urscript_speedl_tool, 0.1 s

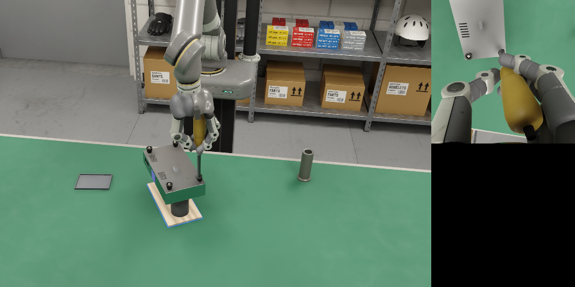R -31 745 1098, 10 99 7, 95 -12 29, 21, tips 0 -15 176, 30 1 172, 0 30 180, -30 1 173. Base. Camera 1031, 2 56 83, 100 -3 0

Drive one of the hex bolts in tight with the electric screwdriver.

speedl(in_tool([0.001, 0.001, -0.019, 0.00, 0.00, 0.00]), a=5)
rq_move(245)
set_thumb([0.000, 0.000, 0.000])
set_index([0.000, 0.000, 0.000])
set_middle([0.000, 0.000, 0.000])
set_ring([0.000, 0.000, 0.000])
set_base([0.000, 0.000, 0.00])
